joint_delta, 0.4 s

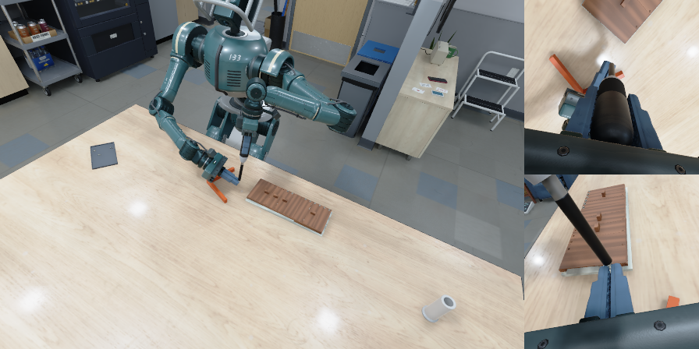R joints 49 -2 -72 71 -83 42 -58, 392 253 825, -16 90 -40, 98 18 0, 2. L joints 81 71 -64 134 -91 99 0, 359 266 976, 22 0 -98, 85 49 19, 33. Torso joints 335. Base. Camera 1007 639 1612, -64 -29 -71, -49 87 9

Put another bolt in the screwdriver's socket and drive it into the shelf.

R499502501504501501499499 L509438492370558556475467 B500500500
